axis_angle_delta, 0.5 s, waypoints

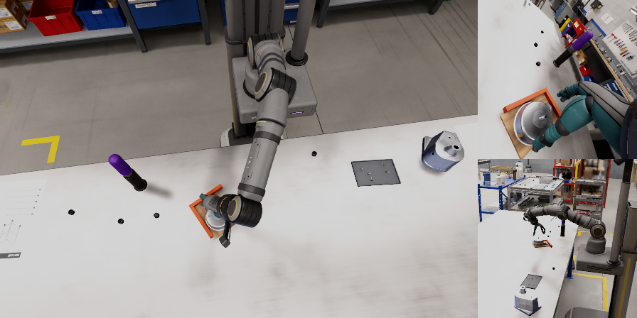R 524 -217 100, -2 1 -100, -67 -74 0, 81, tips 13 -10 103, 17 87 105, 3 85 106. Base. Camera 756 -142 870, -46 2 -89, 12 99 -4

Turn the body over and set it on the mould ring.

gripper: 6.0; thumb: 0.1 0.0 0.0; index: -0.4 0.2 -0.1; middle: 0.2 -4.9 -4.0
